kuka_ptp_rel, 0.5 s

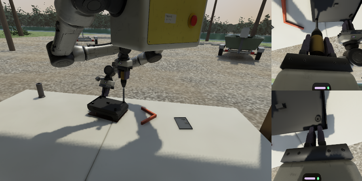R joints 46 14 -83 64 82 -60 101, 466 0 839, -24 41 -88, 87 50 0, 9. L joints 54 10 -91 111 55 -97 27, 312 -59 1008, -1 0 -100, 96 29 -1, 37. Torso joints 522. Base. Camera -399 413 1287, 72 -57 -40, -61 -79 3

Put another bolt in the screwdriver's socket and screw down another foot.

R: GRIP(9.7)
L: PTP_REL {A1 -0.49, A2 0.20, A3 -0.47, A4 -0.47, A5 -0.69, A6 0.65, A7 -0.34}
L: GRIP(26.7)
